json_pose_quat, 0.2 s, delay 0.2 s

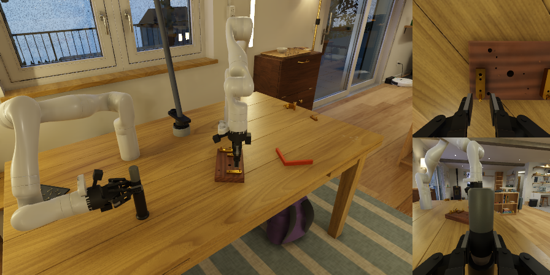R 476 -444 138, 17 99 1, 99 -17 1, 31. L 517 -28 98, 0 0 -100, -77 63 -1, 26. Camera 1186 -617 687, -73 49 -48, 57 82 -3
{"right": {"position": [0.476, -0.444, 0.138], "rotation": [0.456, -0.537, -0.457, -0.543], "gripper": 0.031}, "left": {"position": [0.517, -0.028, 0.098], "rotation": [0.001, -0.428, 0.904, -0.002], "gripper": 0.026}}

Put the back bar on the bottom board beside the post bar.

{"right": {"position": [0.476, -0.444, 0.137], "gripper": 0.021}, "left": {"position": [0.507, 0.025, 0.135], "rotation": [0.003, -0.485, 0.875, -0.003], "gripper": 0.038}}
